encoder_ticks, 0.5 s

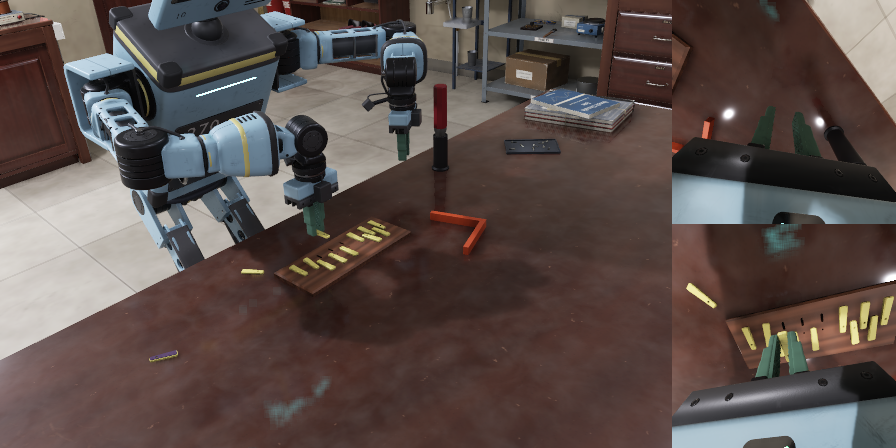R joints 117 20 -92 91 -93 87 69, 522 -60 82, 0 0 -100, -3 100 0, 12. L joints 114 67 -86 120 -93 89 -97, 440 318 103, 0 0 -100, -50 87 -1, 26. Torso joints 358. Base. Camera 1441 -793 731, -66 57 -48, 68 72 -8
3379,2278,1001,3084,986,3038,2835,12,3349,2807,1068,3411,988,3065,943,26,358,0,0,2048

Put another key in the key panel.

3347,2277,984,3074,956,3009,2830,0,3349,2807,1068,3411,988,3065,943,26,358,0,0,2048
